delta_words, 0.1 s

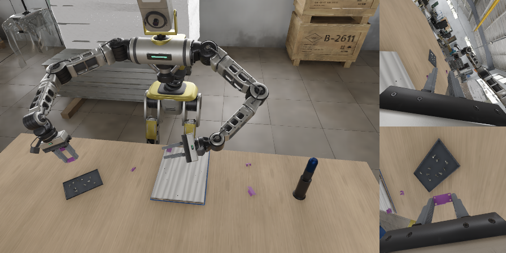R -530 742 715, 35 94 -5, -94 35 -4, 42. L -116 688 681, -98 10 -16, -18 -74 65, 26. Base. Camera 1590, -2 63 77, 100 3 0

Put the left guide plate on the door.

R right 57 up 7 near 6 tipaway 3 cw 8 tipright 9 close 10 L left 18 up 1 near 4 tipaway 1 ccw 1 tipleft 3 B500500500
